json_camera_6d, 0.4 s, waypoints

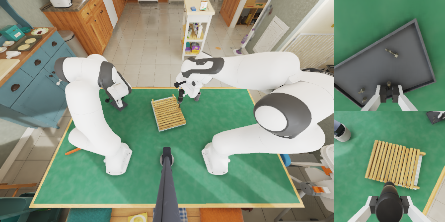R 108 -135 800, -40 64 65, -50 -75 43, 36. L -448 -93 1070, 0 50 87, -42 -79 45, 9. Head 0 60. Camera 1656, 0 -50 -87
{"right": {"position": [0.108, -0.135, 0.800], "rotation": [-0.769, 0.152, -0.620, -0.497, -0.752, 0.433], "gripper": 0.036}, "left": {"position": [-0.448, -0.093, 1.070], "rotation": [-0.909, 0.362, -0.207, -0.417, -0.787, 0.454], "gripper": 0.009}, "head": [-0.001, 1.048]}

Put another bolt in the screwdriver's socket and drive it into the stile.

{"right": {"position": [0.107, -0.136, 0.801], "rotation": [-0.768, 0.151, -0.622, -0.498, -0.752, 0.433], "gripper": 0.026}, "left": {"position": [-0.448, -0.093, 1.070], "rotation": [-0.909, 0.362, -0.208, -0.417, -0.787, 0.454], "gripper": 0.000}, "head": [-0.002, 1.049]}
